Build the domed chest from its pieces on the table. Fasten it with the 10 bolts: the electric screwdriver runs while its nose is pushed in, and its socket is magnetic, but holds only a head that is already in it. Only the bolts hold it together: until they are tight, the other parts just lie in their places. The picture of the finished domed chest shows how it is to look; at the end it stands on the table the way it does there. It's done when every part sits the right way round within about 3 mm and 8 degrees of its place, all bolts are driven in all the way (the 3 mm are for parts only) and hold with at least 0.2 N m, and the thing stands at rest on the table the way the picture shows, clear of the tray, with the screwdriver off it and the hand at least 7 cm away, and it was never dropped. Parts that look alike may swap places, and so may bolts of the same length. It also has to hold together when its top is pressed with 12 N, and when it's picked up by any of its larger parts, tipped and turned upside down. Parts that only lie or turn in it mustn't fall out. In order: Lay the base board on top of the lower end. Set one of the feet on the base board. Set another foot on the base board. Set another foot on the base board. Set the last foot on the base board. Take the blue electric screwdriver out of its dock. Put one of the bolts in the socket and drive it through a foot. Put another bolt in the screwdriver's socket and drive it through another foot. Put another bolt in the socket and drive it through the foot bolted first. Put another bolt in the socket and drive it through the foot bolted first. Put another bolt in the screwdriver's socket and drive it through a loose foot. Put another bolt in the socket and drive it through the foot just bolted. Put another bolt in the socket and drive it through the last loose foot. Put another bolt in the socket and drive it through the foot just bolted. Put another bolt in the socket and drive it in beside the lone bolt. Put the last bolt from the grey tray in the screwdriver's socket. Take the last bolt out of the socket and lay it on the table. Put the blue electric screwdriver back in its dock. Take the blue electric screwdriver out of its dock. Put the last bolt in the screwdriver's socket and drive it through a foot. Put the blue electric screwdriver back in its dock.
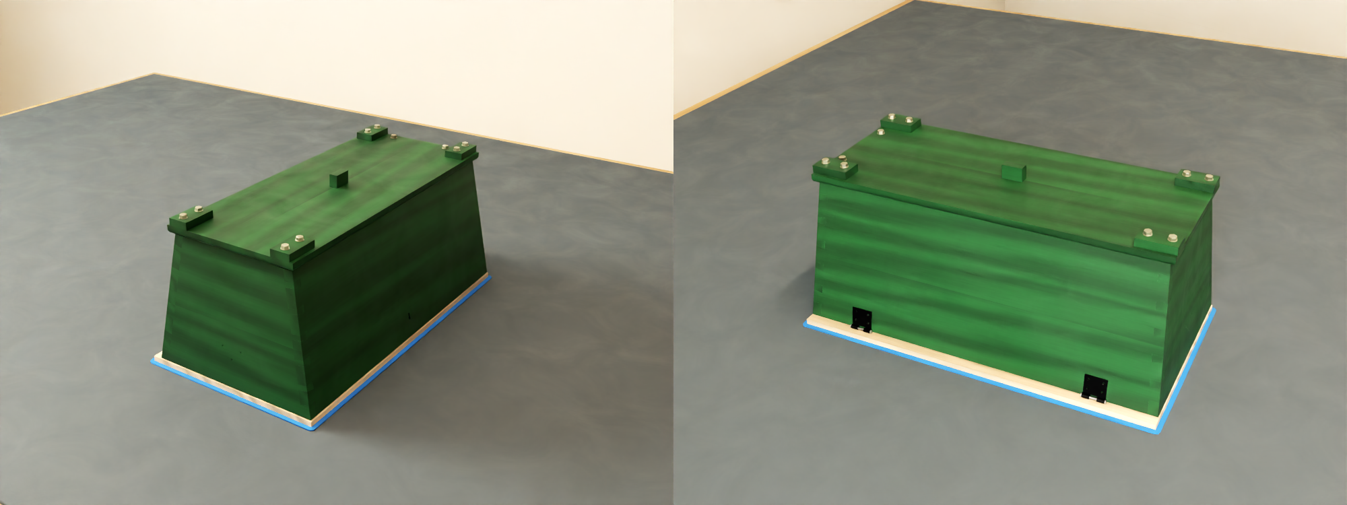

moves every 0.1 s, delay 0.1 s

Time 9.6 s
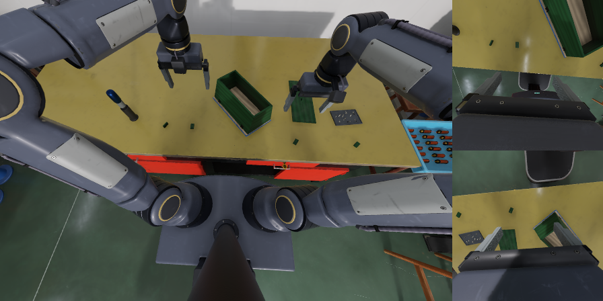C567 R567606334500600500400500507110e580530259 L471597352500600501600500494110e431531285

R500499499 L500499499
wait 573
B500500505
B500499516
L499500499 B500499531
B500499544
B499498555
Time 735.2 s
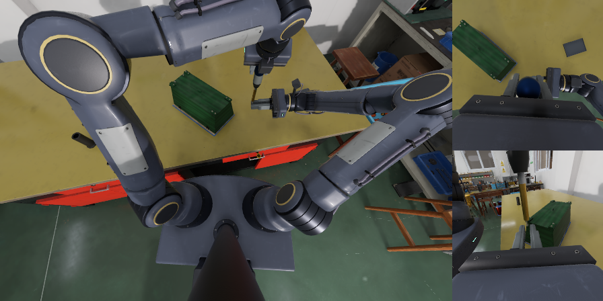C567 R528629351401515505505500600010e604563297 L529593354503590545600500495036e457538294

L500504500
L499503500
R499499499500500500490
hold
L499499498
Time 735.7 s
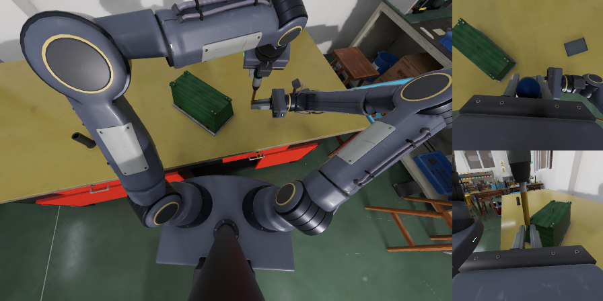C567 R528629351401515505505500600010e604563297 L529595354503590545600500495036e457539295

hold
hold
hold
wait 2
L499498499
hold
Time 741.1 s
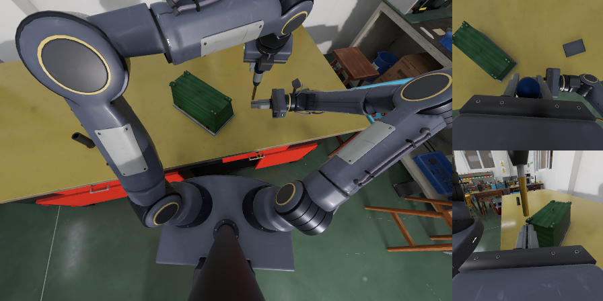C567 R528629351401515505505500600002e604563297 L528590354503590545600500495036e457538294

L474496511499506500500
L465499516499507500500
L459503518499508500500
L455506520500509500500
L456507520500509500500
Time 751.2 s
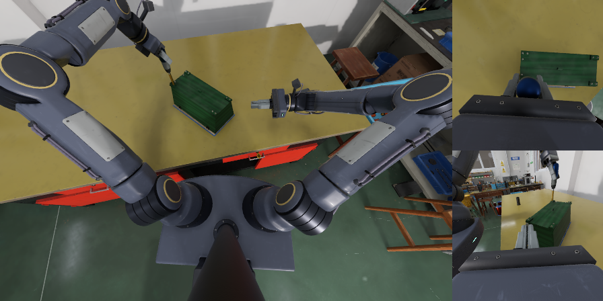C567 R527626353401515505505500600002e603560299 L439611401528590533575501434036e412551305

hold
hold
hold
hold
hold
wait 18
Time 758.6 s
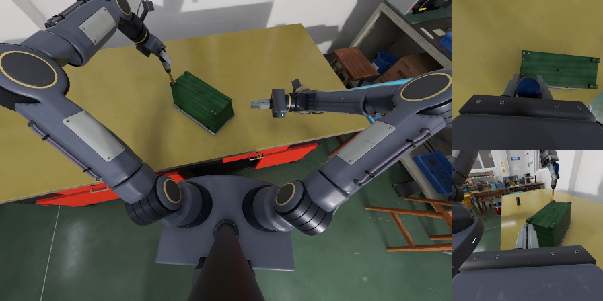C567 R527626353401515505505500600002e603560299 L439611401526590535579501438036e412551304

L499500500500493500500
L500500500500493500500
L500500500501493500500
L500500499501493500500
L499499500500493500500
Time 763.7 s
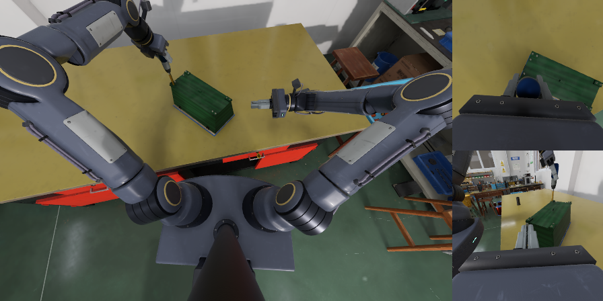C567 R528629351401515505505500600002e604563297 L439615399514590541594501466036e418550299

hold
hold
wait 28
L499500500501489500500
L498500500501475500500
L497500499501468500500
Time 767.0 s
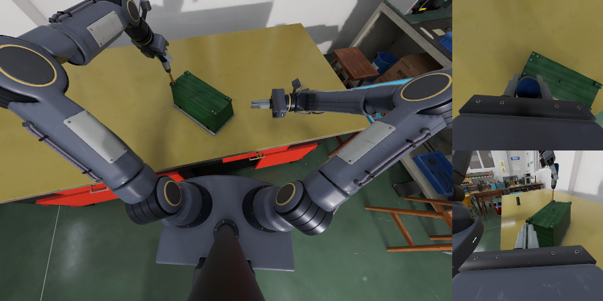C567 R527626353401515505505500600002e603560299 L438611402512590542596500472036e418545301

L497500499500466500500
L496500499500466499500e518497507
L496500498500465499500
L496500497500465499500
L497500497500466500500
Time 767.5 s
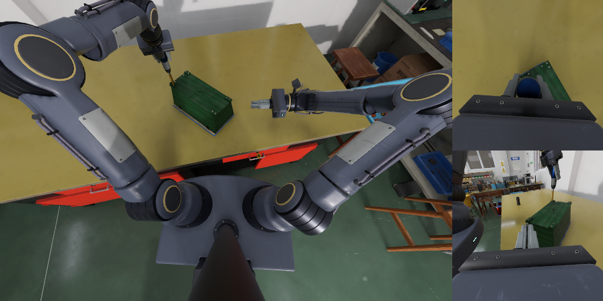C567 R528629351401515505505500600002e604563297 L437615399484590542594501534036e430545300

L498500497501476500500
L499500498501489499500
hold
L500500499500500499500
L501500499
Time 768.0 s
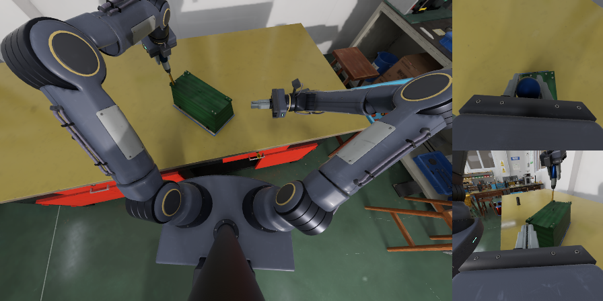C567 R528629351401515505505500600002e604563297 L436615398471589534576500564036e436546304

hold
hold
hold
hold
hold
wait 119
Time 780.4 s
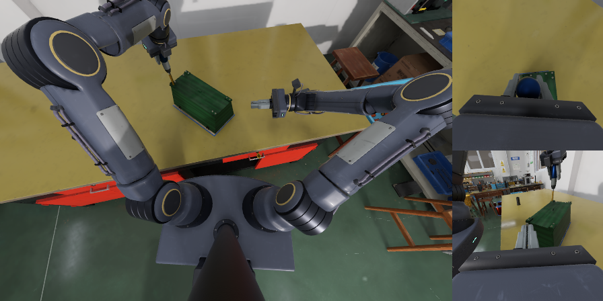C567 R528629351401515505505500600002e604563297 L436615398471589534577500564036e436546304

hold
hold
hold
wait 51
R501502500503499497500 L500500499500502499500
R504505501507498494500 L500500499500504499500
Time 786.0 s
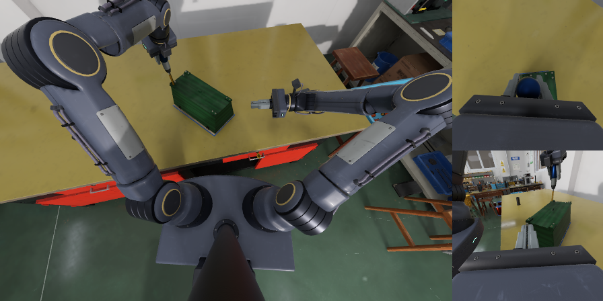C567 R528630351401515505505500600002e604563297 L436615398471589534577500564036e436546304

R508511503514496488500 L501500500500509499500
R513518506521493482500 L501500500500513499500
R516523509526490477500 L502500500500517499500
R519525510528487474500 L502500500500519499500
R521526510528483472500 L502500500500520499500
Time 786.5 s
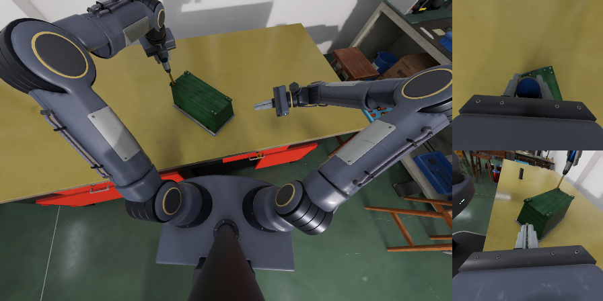C567 R535639354410544503486466593002e601560297 L436615399480589540589500545036e433545301

R523527511527480472500 L502500500500520499500
R523527512525478473500 L502500500500520500500
R524526512522476473500 L503500500500520500500
R525525512519473472500 L502500500500521500500
R524523511516471473500 L502500499500520499500
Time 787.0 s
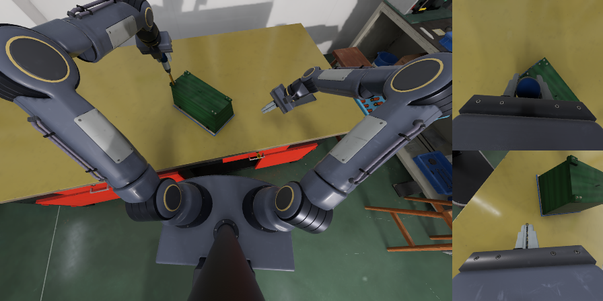C567 R547653361442582501431451554002e594557299 L438615399495590544600501509036e426546298

R524523510514469473500 L502500499500520499500
R525525510511468473500 L502500499500521500500
R524528510507470475500 L503500499500520500500
R521532508504473478500 L502500498500520500500e485510504
R515530506503480484500 L502500498500520500500
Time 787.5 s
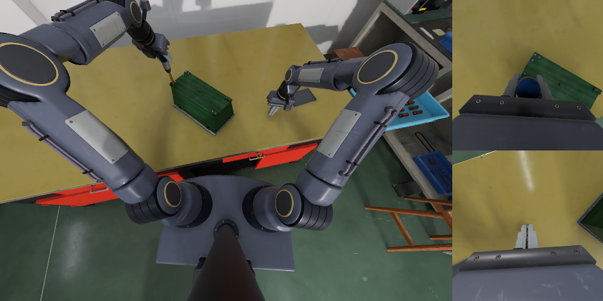C567 R560664370487599499401487496002e582554310 L438611402512590542596501471036e419545301

R509526503501488490500 L502500498500520499500
R505520500500494495500 L502500498501519500500
R502515499 L502500498500518500500
R502509499 L501501498500515500500
R501506499 L500501498500510500500
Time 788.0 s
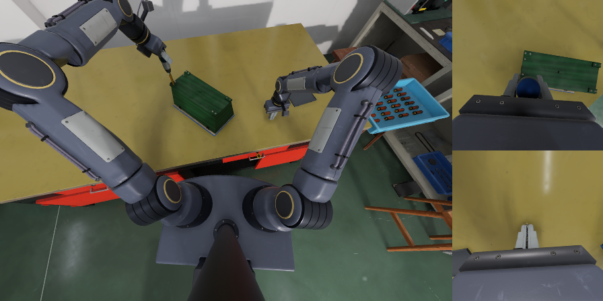C567 R563676371500600500402500479002e576560318 L439611401526590535580501440036e413550303

R500504498 L500501498501506500500
hold
R500501499
hold
hold
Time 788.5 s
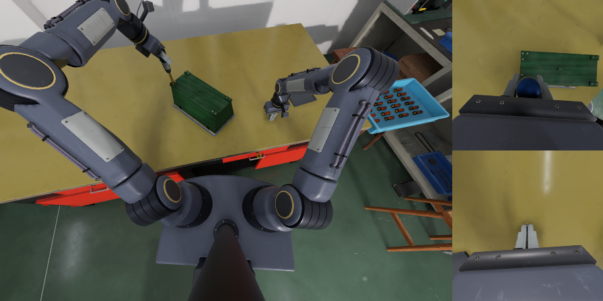C567 R563678371500600500402500479002e576562319 L439612401528590534575501434036e411551304

hold
hold
hold
hold
hold
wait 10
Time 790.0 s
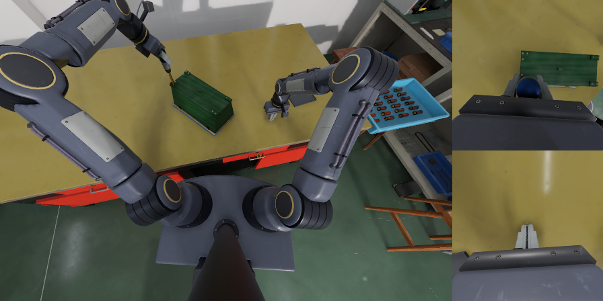C567 R563678371500600500402500479002e576562319 L439612401528590534575501434036e411551304

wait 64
R500500499
R500500499500500500514
R500500499500500500508
R500500500
hold
hold
hold
hold
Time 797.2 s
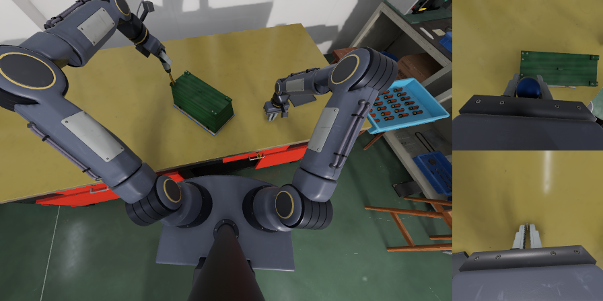C567 R563678371500600500402500479009e576562319 L439612401528590534575501434036e411551304

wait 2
R500498499
R501496499
R501493499
R500491499
R500492499
R500495499
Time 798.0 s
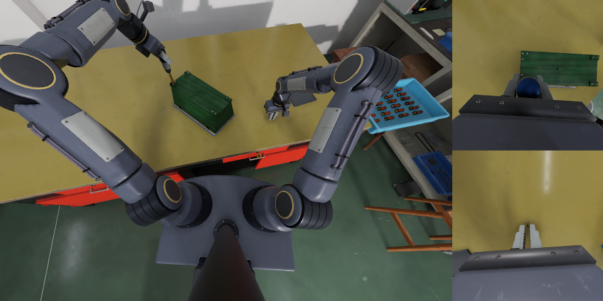C567 R563675371500600500402500479009e576560318 L439612401528590534575501434036e411551304

R500497499
hold
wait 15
R500498499
R500492499
R498483499501501500519
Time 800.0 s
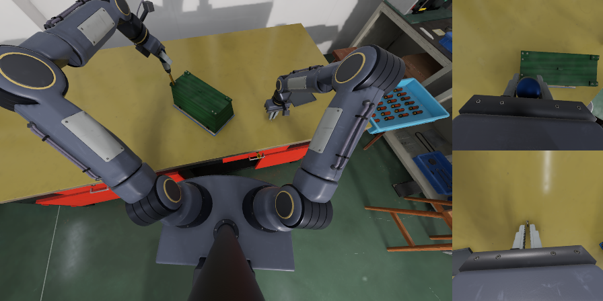C567 R563674371500600500402500479009e576560317 L439612401528590534575501434036e411551304

R493471500502505502500
R485464502502509505500
R474465505503515508500
R463468508504521512500
R456473508503525515500
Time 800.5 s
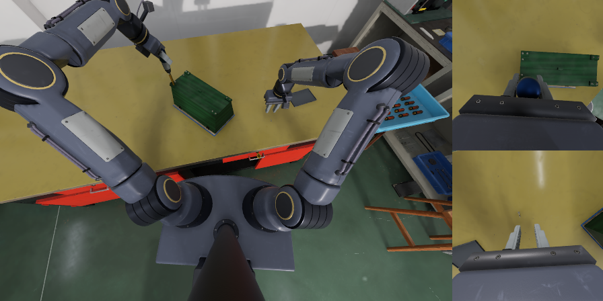C567 R557659372493600504400493493028e575552310 L439612401528590534575501434036e411551304

R453476508503527516500
R451476507502527518500
R451477506500527519500
R450477507499527521500
R451479508498526521500
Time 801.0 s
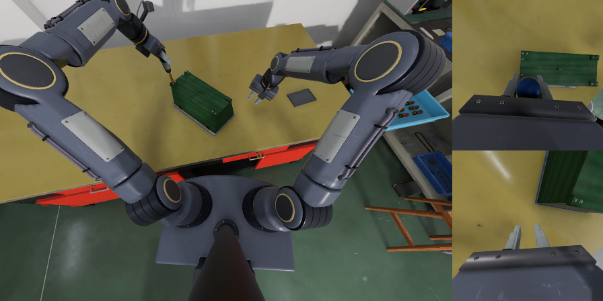C567 R531645377468593518416463540028e572546306 L439612401528590534575501434036e412551304

R449479508496526522500
R449480507494525523500
R449483507493523524500
R448486507492522525500
R447489508490522526500
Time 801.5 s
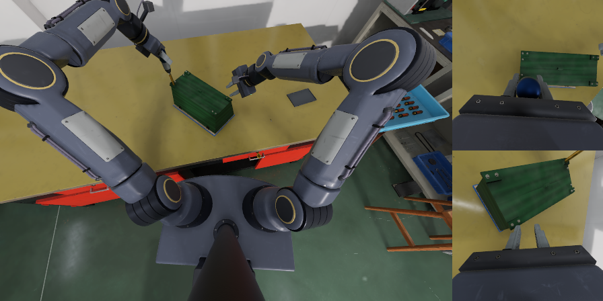C567 R503635382444576532465443575028e569546307 L439612401528590534575501434036e412551304

R445490508489521528500
R447489509488519529500
R450488509487517529500
R450488509486515529500
R452489509486513528500
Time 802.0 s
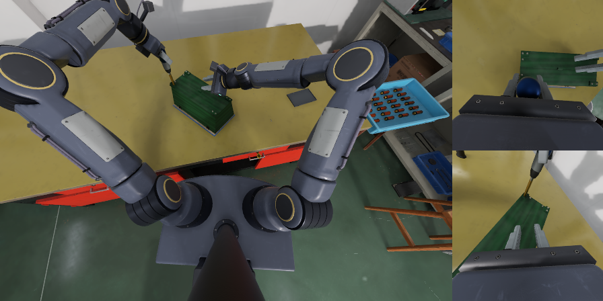C567 R473629387425551542523460589028e570560319 L439612401529590534575501434036e412551304

R454491511487511527500
R457496513489509523500
R464502514493506515500e481558519
R470506511496503509500
R481505507
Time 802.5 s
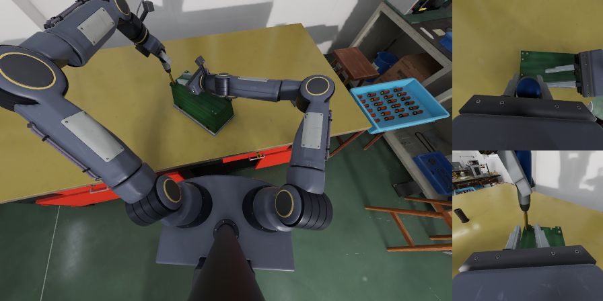C567 R449627393417527548549497587028e569594335 L439612401528590534575501434036e412552304

R491503504501500502500
R497501501
hold
hold
R501500499
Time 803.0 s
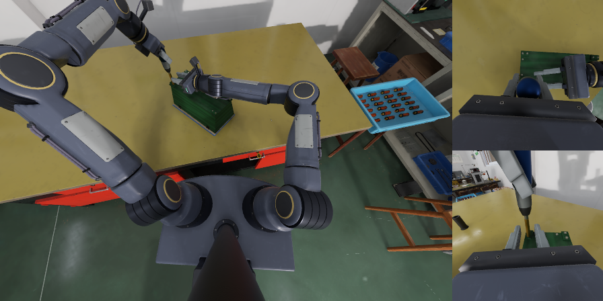C567 R443628395416524549550500587028e564600337 L440611401529590534575501434036e412551304

hold
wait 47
R500499499
R498500500
R495501502
R492501503
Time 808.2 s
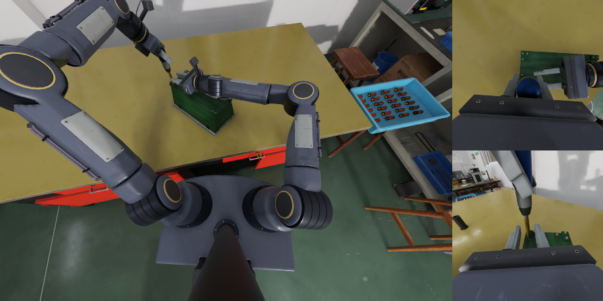C567 R443628396416524549550500587028e563600337 L440611401529590534575501434036e412551304

R490502504500500500492
R489502505
R490502506
R490502505
R492501504
